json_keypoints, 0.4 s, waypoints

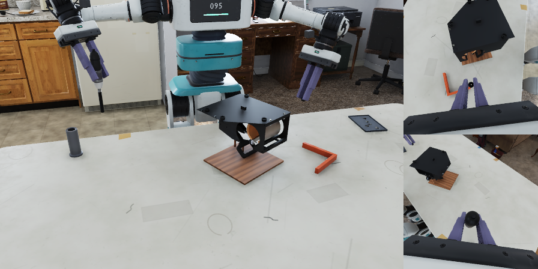R 430 -451 312, 42 35 -84, 65 -76 0, 30. L 494 227 206, 14 -36 -92, -93 -38 1, 16. Base. Camera 1528 -378 659, -86 20 -47, 23 97 0
{"right": {"points": [379.8, -493.3, 412.4, 413.7, -432.1, 311.8, 446.0, -470.1, 311.9]}, "left": {"points": [477.4, 270.6, 316.8, 477.5, 220.7, 206.2, 510.7, 234.2, 206.0]}, "base": [0.0, 0.0, 0.000]}

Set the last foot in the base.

{"right": {"points": [379.5, -493.5, 413.2, 422.8, -443.2, 312.7, 436.3, -459.1, 312.7]}, "left": {"points": [524.0, 194.1, 353.5, 533.2, 145.2, 243.2, 559.9, 160.4, 242.9]}}
